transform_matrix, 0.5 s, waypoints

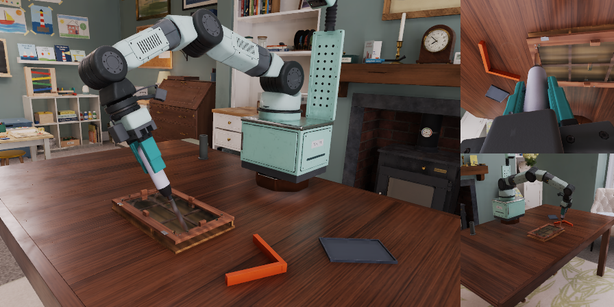R 583 61 191, -32 27 -91, -4 -96 -27, 31. Camera 949 649 395, -70 -67 -25, -70 71 3
matrix: 0.947 -0.044 -0.319 0.583 0.045 -0.962 0.268 0.061 -0.319 -0.268 -0.909 0.191; gripper: 0.031

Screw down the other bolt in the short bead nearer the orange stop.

matrix: 0.994 -0.001 -0.105 0.563 0.008 -0.997 0.081 0.087 -0.105 -0.081 -0.991 0.219; gripper: 0.000
